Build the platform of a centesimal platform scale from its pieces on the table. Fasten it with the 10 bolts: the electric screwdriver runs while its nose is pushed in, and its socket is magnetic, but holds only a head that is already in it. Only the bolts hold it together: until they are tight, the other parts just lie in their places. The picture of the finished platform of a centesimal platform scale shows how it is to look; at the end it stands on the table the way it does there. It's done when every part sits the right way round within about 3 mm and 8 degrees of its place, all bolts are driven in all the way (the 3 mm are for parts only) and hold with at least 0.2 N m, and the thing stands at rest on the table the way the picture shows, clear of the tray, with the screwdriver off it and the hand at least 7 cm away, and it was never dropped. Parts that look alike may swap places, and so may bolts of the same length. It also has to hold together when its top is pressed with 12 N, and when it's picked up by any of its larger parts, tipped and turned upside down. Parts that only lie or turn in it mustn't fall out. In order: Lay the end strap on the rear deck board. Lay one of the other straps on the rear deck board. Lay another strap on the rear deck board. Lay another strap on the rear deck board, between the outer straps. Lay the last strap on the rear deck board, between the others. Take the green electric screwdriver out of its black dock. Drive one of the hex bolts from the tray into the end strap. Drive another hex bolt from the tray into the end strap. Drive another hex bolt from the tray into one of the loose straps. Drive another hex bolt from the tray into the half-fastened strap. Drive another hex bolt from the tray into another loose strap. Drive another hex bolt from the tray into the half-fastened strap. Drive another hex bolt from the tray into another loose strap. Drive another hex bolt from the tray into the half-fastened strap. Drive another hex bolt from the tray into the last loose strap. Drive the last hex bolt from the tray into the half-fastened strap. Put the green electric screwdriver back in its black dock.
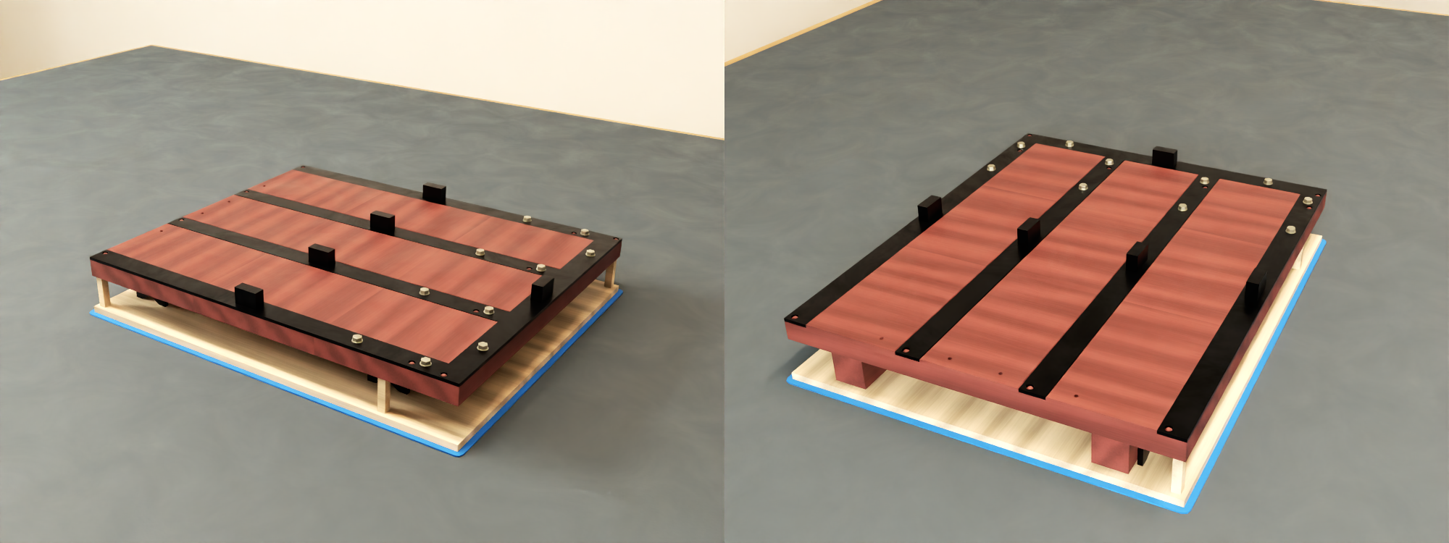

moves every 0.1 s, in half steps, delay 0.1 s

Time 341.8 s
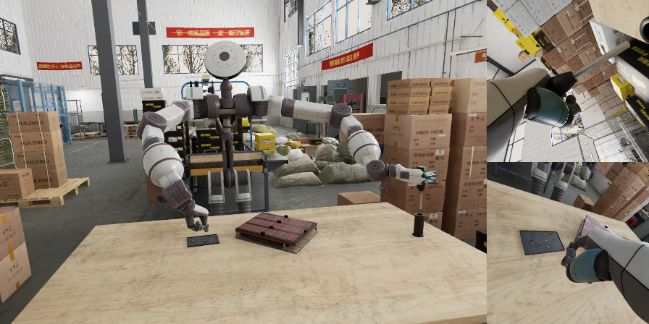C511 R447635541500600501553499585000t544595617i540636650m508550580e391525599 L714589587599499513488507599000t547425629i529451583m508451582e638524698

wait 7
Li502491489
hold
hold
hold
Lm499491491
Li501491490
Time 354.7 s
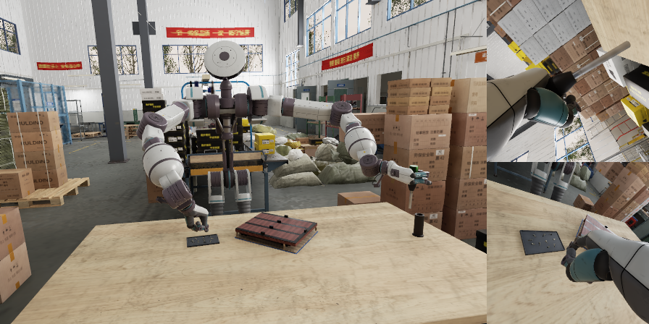C511 R447635541500600501553499585000t544595617i540636650m508550580e392526599 L695585567599500488512495599000t547425629i530451582m507451582e638521696

L401514431515534500500
L398520436516532500500e493500473
L395520437516532498500
L394520441514534498500i501490490e490498471
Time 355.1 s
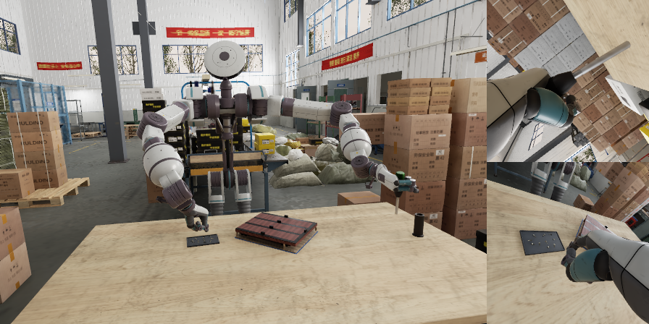C511 R447635541500600501553499585000t544595617i540636650m508550580e392525599 L674589551594501466534484593000t547425629i530451582m507451582e636521691

L392518450512534499500
L391516456514534496500
L389522463514532496500e489496472
L390522465514532496500
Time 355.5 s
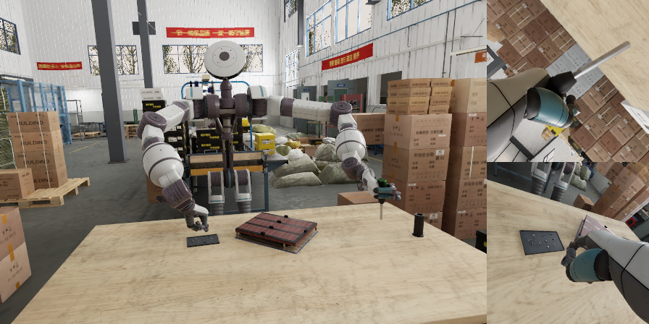C511 R447635541500600501553499585000t544595617i540636650m508550580e392525599 L650593539583502445554474580000t547425629i529451582m507451582e634521685

L388518465514534496500
L385524472513534495500e489498472
L384522475513534495500
L386520476513534495500
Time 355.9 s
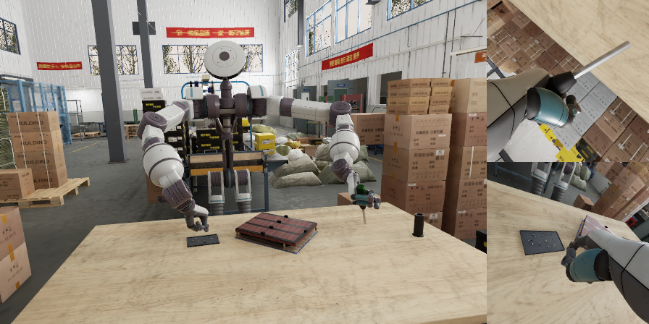C511 R447635541500600501553499585000t544595617i540636650m508550580e392526599 L626598531568505427569464562000t547425629i529451582m507451582e631521678

L385518478513534495500
L383522487513534493500e483494465
L382520492511534493500
L383516493510534491500
